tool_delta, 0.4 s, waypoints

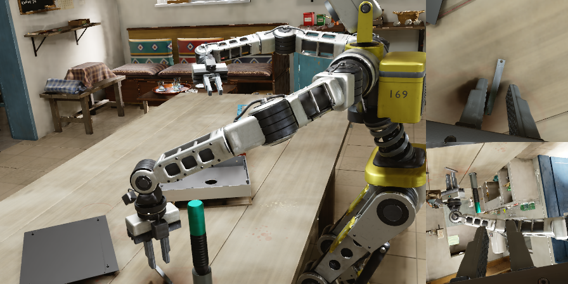R -20 353 1421, 14 38 -91, 98 6 18, 22. L -169 608 907, 1 100 0, 85 -1 52, 24. Base. Camera 647, -3 34 94, 100 7 0

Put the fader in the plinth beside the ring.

R500500500 L501500526500500500500
